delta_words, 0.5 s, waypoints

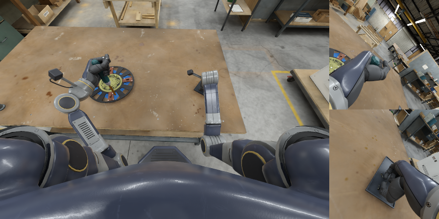R 249 591 451, 0 100 0, 51 0 86, 1, tips 17 35 106, 19 58 108, 6 43 74, -10 40 66, -21 39 60. L -213 327 387, 86 5 50, 50 4 -87, 0, tips 35 -66 102, 20 -40 66, 6 -39 66, -9 -34 62, -22 -32 59. Base. Head 0 64. Camera 1350, 0 90 44, 100 0 0

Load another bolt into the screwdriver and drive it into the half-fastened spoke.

R right 7 down 1 near 4 open 1t500500500i500500500m500500500r500500500l500500500 L right 0 tipaway 0t500498498i501493490m500493490r499489493l500492491 B500500500 E499500
